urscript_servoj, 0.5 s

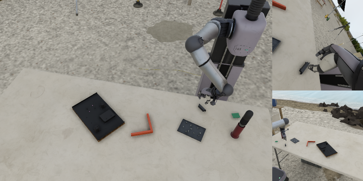R joints 103 32 45 108 103 86 17, 364 -169 110, 0 0 -100, -66 -75 0, 22, tips 13 15 105, 13 64 105, 5 37 63, -8 34 55. Torso joints 819. Base. Camera 1227 -378 1125, -64 -15 -76, -22 98 -1
servoj([1.8054, 0.5641, 0.7899, 1.8778, 1.7940, 1.5041, 0.2919])
rq_move(185)
set_thumb([0.013, 0.015, 0.105])
set_index([0.013, 0.064, 0.105])
set_middle([0.005, 0.037, 0.063])
set_ring([-0.008, 0.034, 0.055])
set_torso([0.819])
set_base([0.000, 0.000, 0.0000])

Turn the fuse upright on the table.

servoj([1.7903, 0.5864, 0.7819, 1.9267, 1.8189, 1.4735, 0.3920])
set_thumb([0.012, 0.015, 0.105])
set_middle([0.005, 0.037, 0.062])
set_ring([-0.008, 0.034, 0.056])
